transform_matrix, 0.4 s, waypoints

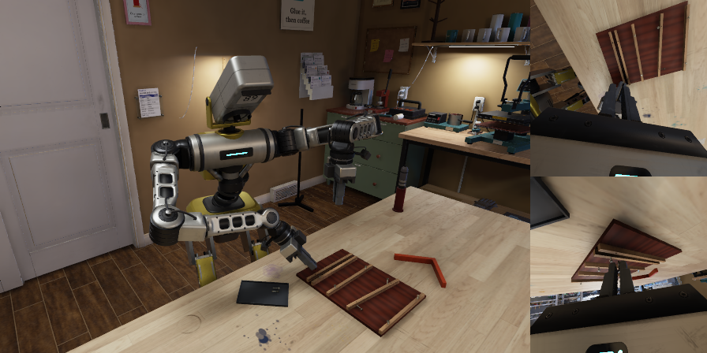R 400 138 57, 34 59 -73, -86 50 0, 6. L 387 223 258, 0 0 -100, 97 -26 0, 11. Base. Camera 1121 -346 679, -85 38 -36, 41 91 0
right matrix: -0.368 -0.865 0.341 0.400 -0.630 0.502 0.593 0.138 -0.684 0.003 -0.730 0.057; gripper: 0.006
left matrix: 0.257 0.967 0.003 0.387 0.967 -0.257 -0.003 0.223 -0.002 0.004 -1.000 0.258; gripper: 0.011
base: 0.000 0.000 0.000

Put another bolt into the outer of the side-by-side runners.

right matrix: -0.373 -0.863 0.341 0.400 -0.627 0.505 0.593 0.138 -0.684 0.007 -0.729 0.052; gripper: 0.000
